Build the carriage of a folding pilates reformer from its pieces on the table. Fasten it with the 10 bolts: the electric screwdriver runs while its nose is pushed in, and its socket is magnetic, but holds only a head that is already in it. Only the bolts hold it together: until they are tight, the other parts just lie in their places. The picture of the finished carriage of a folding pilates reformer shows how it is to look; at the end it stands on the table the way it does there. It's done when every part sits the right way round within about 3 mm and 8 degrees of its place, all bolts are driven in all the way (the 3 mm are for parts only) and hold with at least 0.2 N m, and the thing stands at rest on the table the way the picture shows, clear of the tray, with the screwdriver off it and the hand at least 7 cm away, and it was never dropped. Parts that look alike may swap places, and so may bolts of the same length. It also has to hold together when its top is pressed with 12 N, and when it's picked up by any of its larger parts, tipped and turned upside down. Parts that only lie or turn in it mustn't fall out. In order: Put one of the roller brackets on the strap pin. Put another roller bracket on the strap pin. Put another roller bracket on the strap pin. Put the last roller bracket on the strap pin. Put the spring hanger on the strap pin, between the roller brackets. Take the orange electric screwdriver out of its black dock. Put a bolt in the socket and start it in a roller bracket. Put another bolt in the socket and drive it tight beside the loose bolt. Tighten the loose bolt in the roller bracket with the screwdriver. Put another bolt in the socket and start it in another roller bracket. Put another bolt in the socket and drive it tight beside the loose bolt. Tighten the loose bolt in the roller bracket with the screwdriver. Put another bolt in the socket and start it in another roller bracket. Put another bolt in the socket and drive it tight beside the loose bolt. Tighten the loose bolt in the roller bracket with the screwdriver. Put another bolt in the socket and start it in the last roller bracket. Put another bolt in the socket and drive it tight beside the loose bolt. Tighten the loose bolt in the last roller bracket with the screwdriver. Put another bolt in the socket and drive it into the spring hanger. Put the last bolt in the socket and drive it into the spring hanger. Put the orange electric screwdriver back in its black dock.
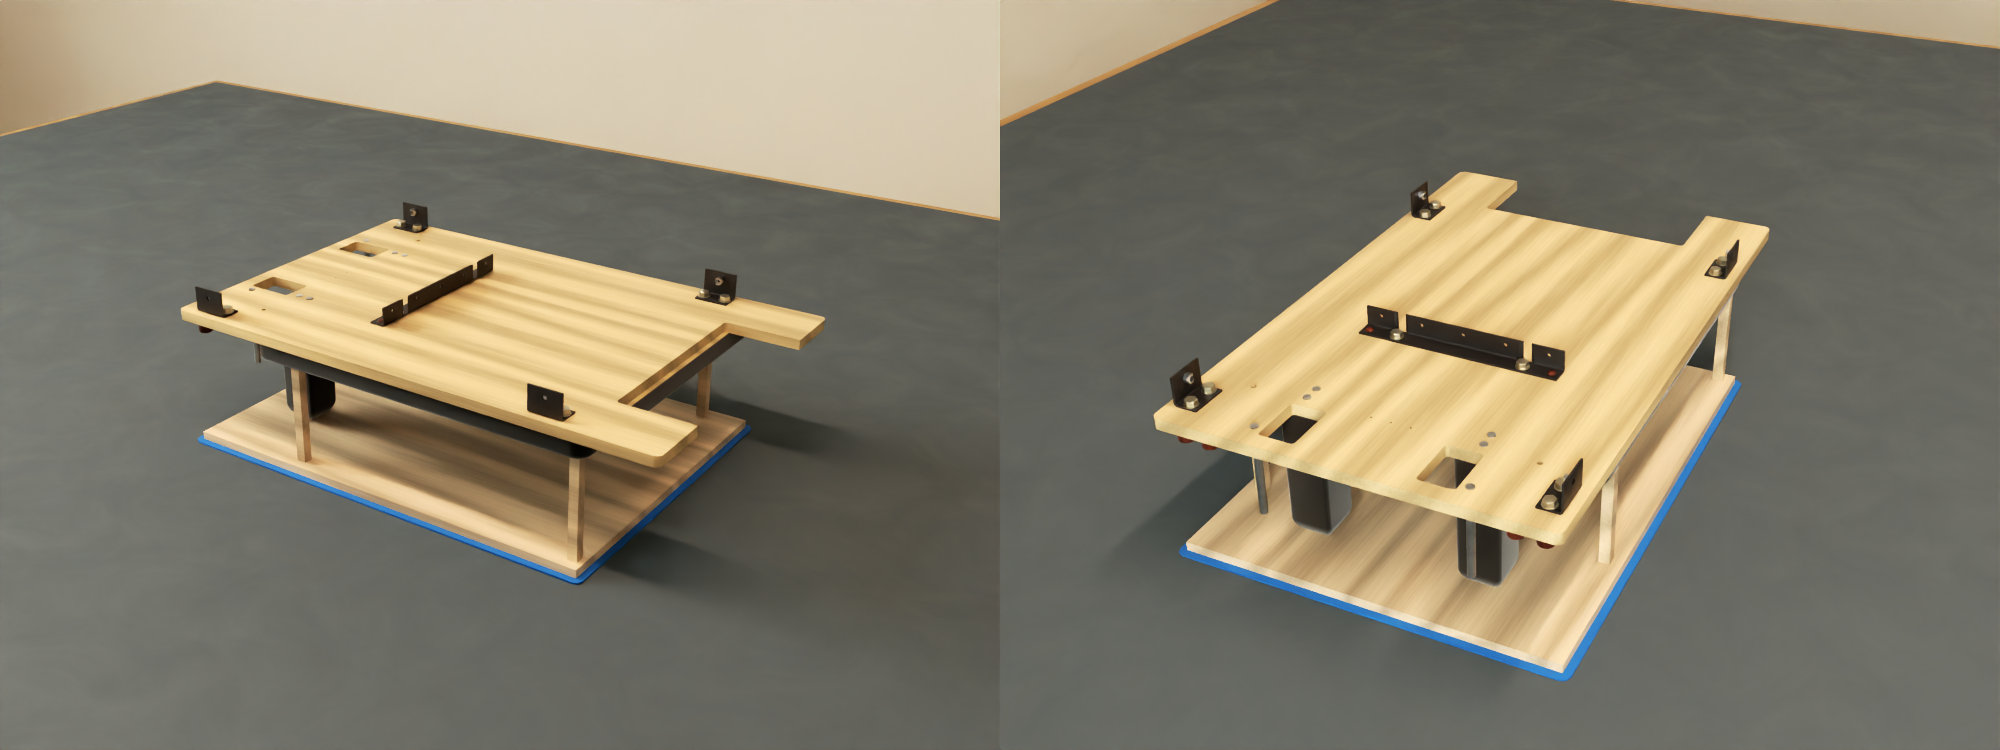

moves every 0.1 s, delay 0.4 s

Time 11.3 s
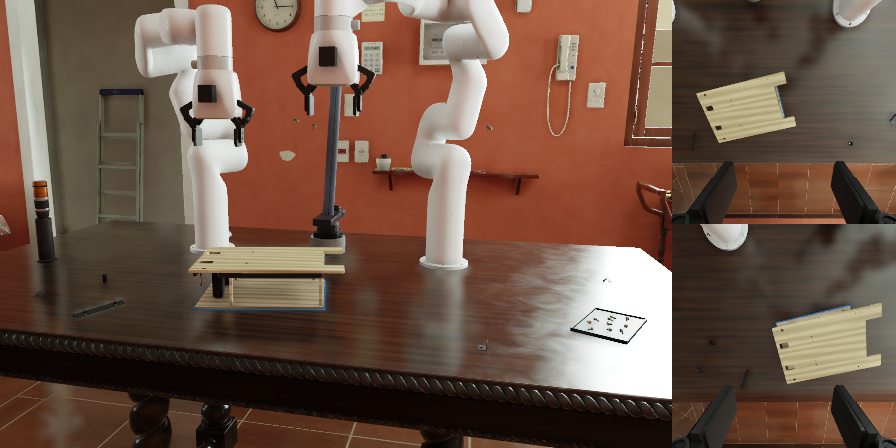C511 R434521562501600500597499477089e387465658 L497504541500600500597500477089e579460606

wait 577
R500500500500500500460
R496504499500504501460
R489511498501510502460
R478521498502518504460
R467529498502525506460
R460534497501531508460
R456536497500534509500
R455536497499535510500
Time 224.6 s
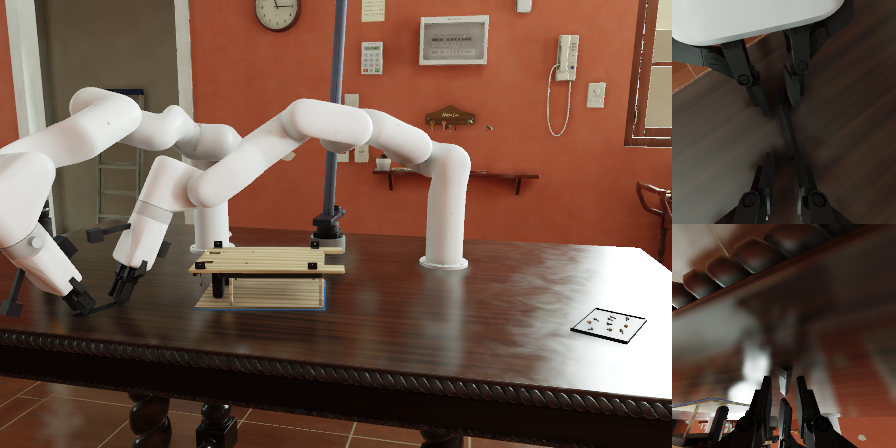C511 R375594509532583546418500557025e392514574 L389594523466589471435500576020e502515584

hold
L500502500
L500504501
L501505501
L501504501
L500500500
hold
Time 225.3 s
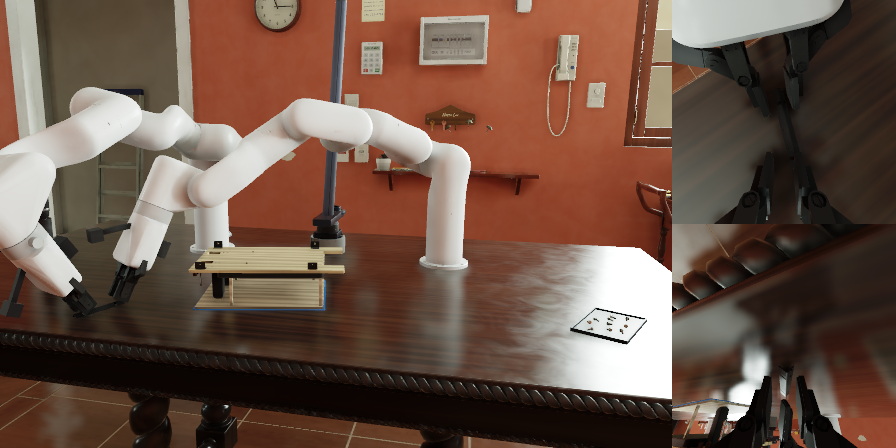C511 R375594509532583546418500557025e392514574 L389594523466589471435500576020e502516584

hold
hold
hold
hold
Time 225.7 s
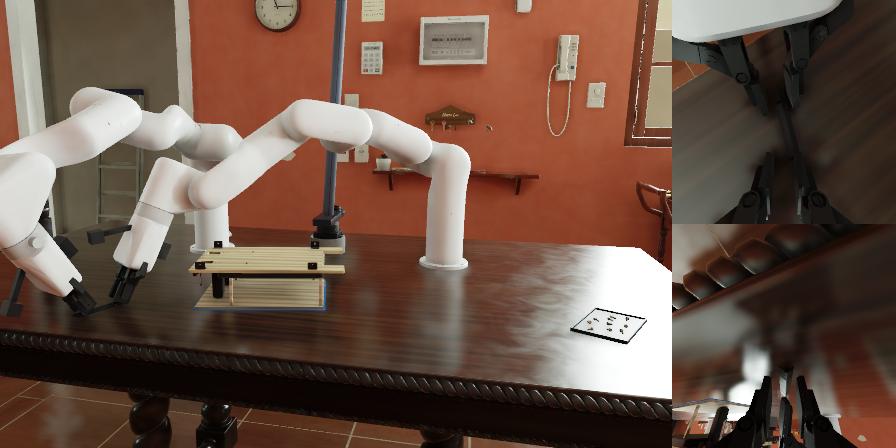C511 R375594509532583546418500557025e392514574 L389594523466589471435500576020e502516584

hold
L500501500
L500503500
L501504500
L501505500
hold
L502505501500501499500
L502505502
L503505503
L503506504
L503506504
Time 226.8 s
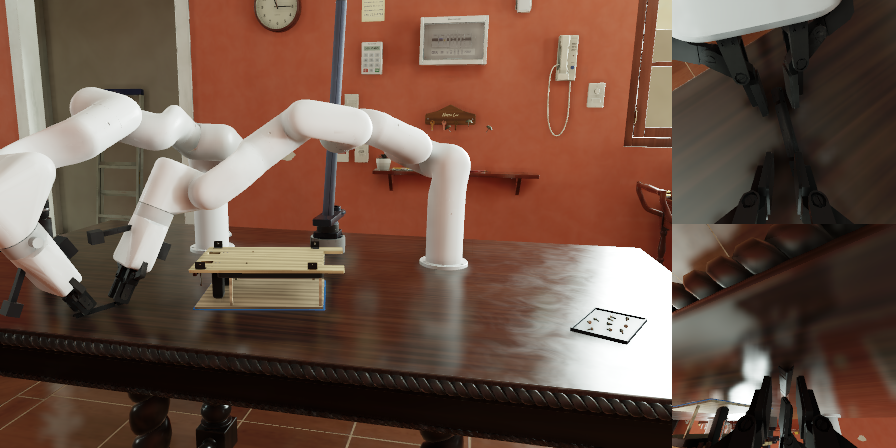C511 R375594509532583546418500557025e392514574 L389594523465589471435499576020e502516584

hold
hold
R500500500500500500496
hold
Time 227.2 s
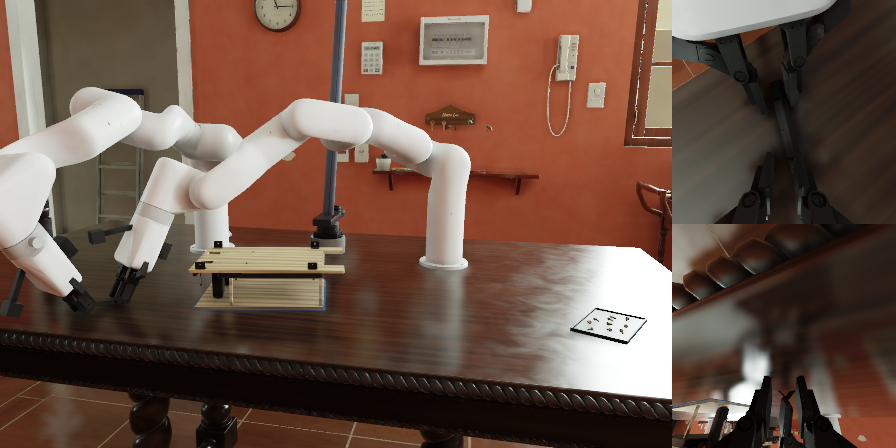C511 R375594509532583546418500557025e392514574 L389594523465589471436500577020e502514584

R500500500500500500489 L502505502
hold
hold
R500500500500500500494
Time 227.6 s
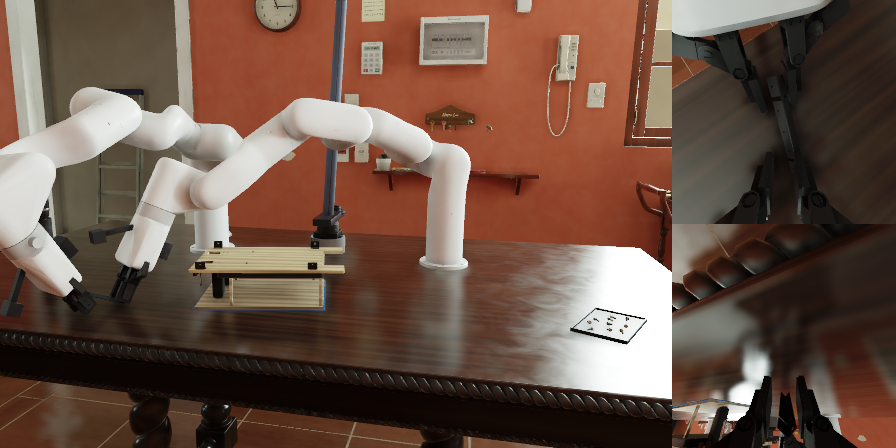C511 R375594509532583546418500557025e392514574 L389594524465589471436500577020e502514584

hold
R500500500500500500494
hold
hold
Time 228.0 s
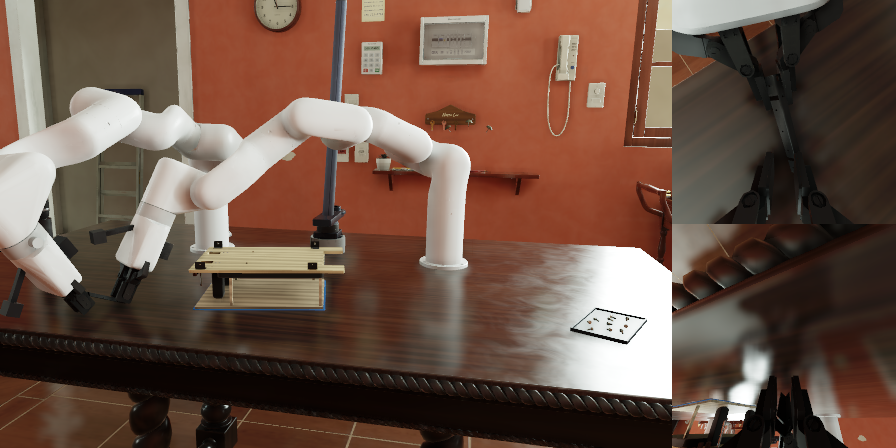C511 R375594509532583546418500557014e392514574 L390595524465589471436500577020e502514584

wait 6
L501500501
L501495502500500499494
L504489503
L508483505
L515481507
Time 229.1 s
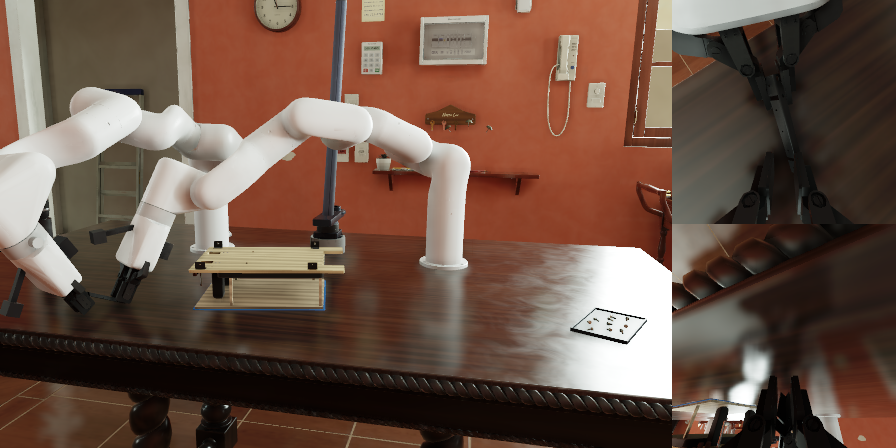C511 R375594509532583546418500557013e392514574 L390595524465589471436500577020e502514584

R500499500 L520482511
R500493500 L521481511
R500486500 L519483510
R499483499 L516489506
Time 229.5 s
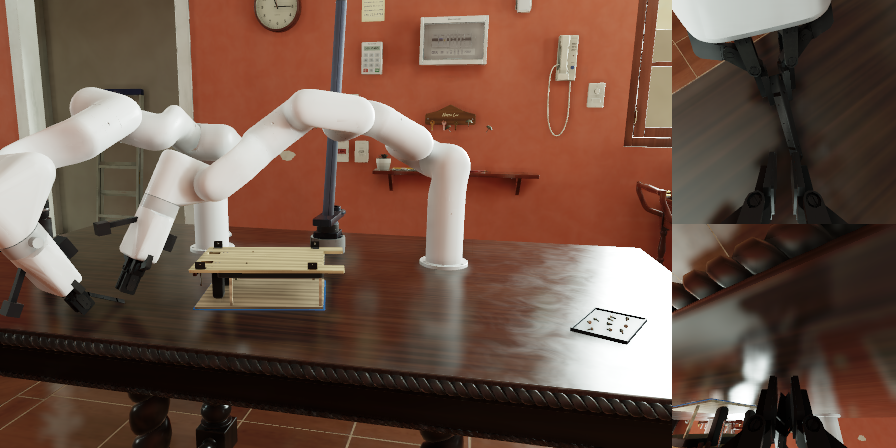C511 R375594509532583546418500557013e392514574 L393589526466589471436500577014e504506587

R499487499 L510492503
R500493500 L504494502
hold
hold
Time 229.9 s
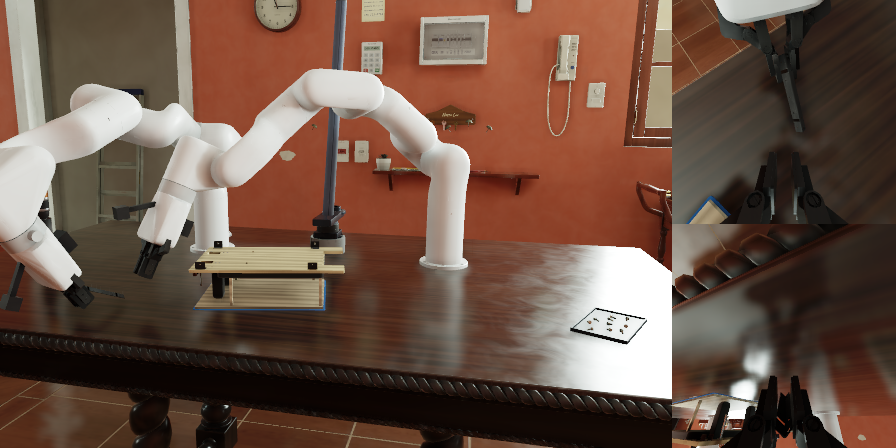C511 R375589509532583546418500557013e392512575 L401583530466589471436500577014e510494591

L500500499
hold
hold
L500500500
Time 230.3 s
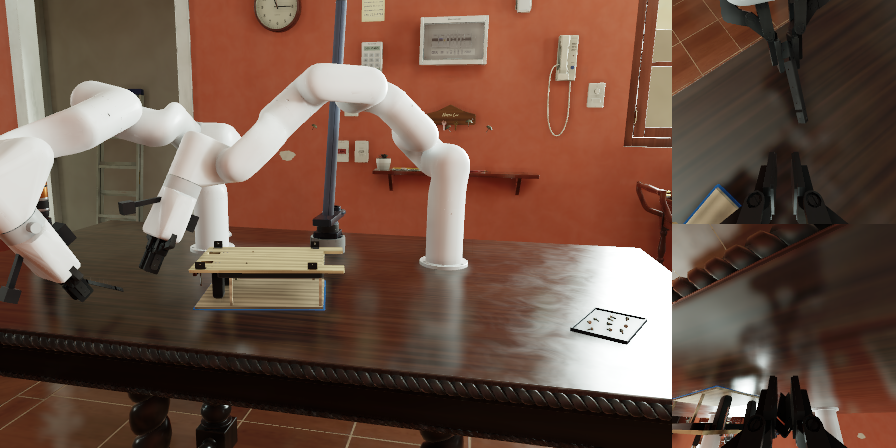C511 R375588509532583546418500557013e392512575 L402581530466589471436500577014e511492591

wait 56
R500497500 L501497500
R500489500 L502489501500500501500
R503480500499499499500 L505482502501502502500
R509477502496498497500 L514481504502504504500
R518479507494496495500 L524484504504507506500
R527480511491494492500 L531482507505509509500
R533479513488492490500 L535479509505510510500
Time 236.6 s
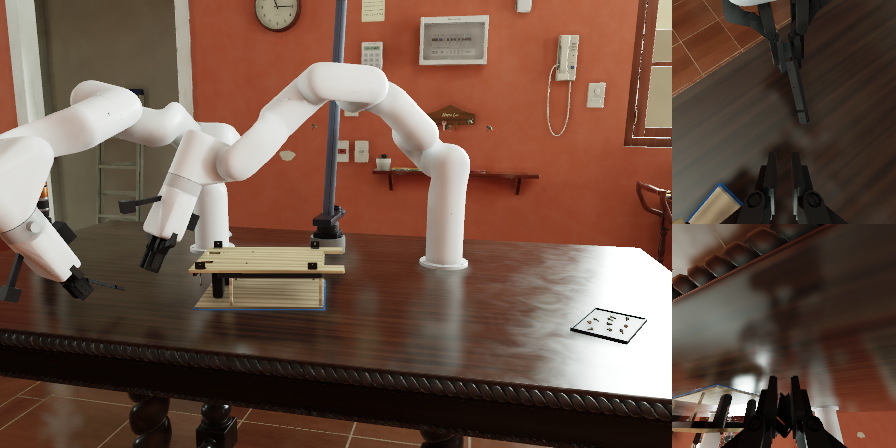C511 R375585509532583546418500557013e392510576 L403578530465589471436500577014e513490591

R536479515487492490500 L536477511505511511500
R539478515486491490500 L537476509505512512500
R541478515485491490500 L541475508504512513500
R541478515484491490500 L542476509504513514500
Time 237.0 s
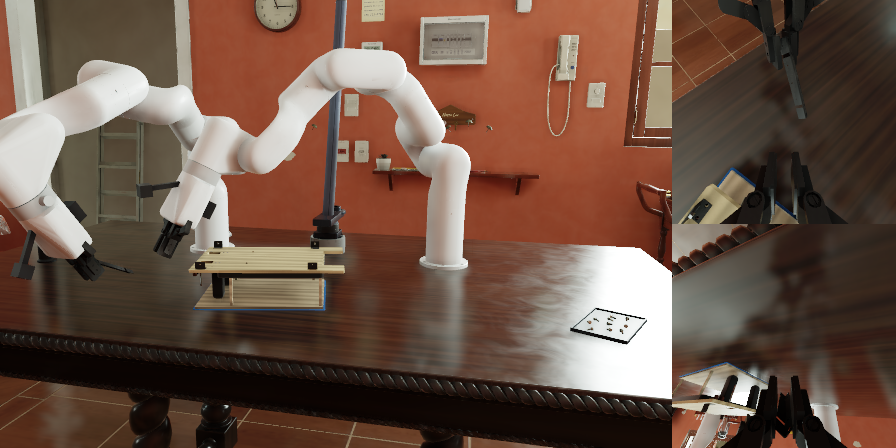C511 R384576512537584539415514550013e397492584 L414570532454586480445489583014e527477587

R542475516483490489500 L544479511504513514500
R542473516482489489500 L544482510503512514500e536484522
R543476518481489490500 L543483514503512515500
R545479518481489490500 L542484513503512516500
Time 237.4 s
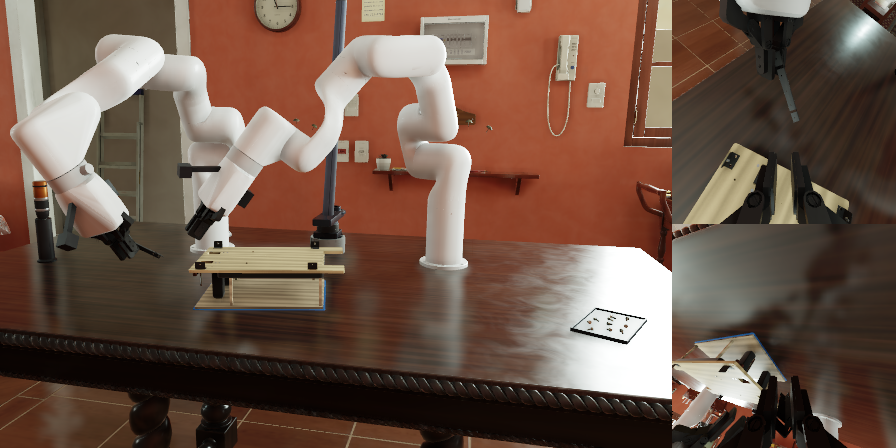C511 R400567518544586527412535534013e403475599 L430560536437578494462476589014e548467581

R546480519481490491500 L541484509503510516500
R546481519480490492500 L536483509502509515500
R548480519480490492500 L529484507501508512500
R548481519481491493500 L523486505501506509500
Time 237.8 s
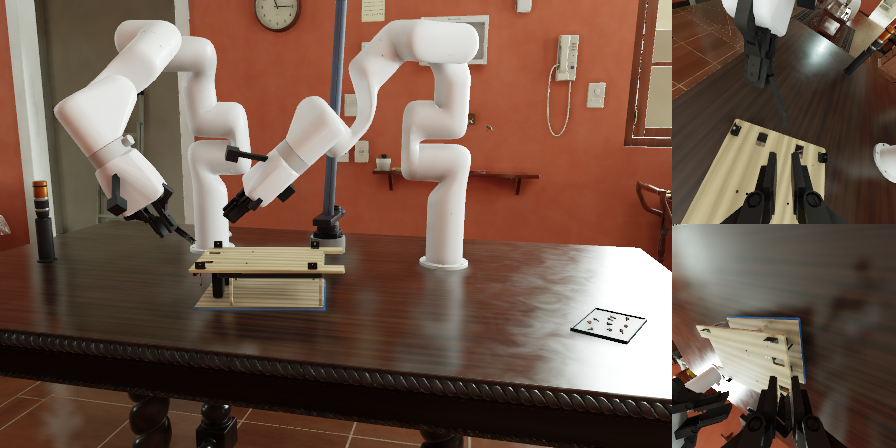C511 R418557524553584511415553507013e407465616 L449553540423563507483467593014e560461595

R542482517482492494500 L515490503501504507500
R537484515484493495500 L510493502501503505500
R527487511487495496500
R522488508490496497500
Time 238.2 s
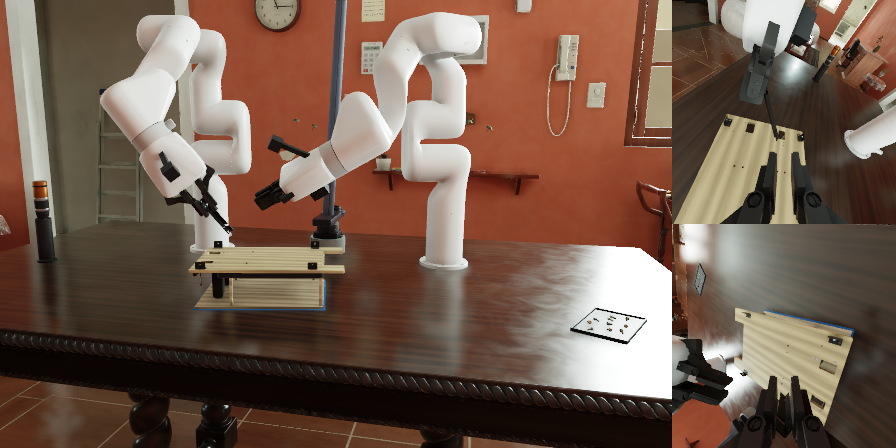C511 R438549532562579497423560479013e410460634 L463547543414548517499465594014e562460607

R515491505493497498500
R509495503496498499500
hold
L500500500
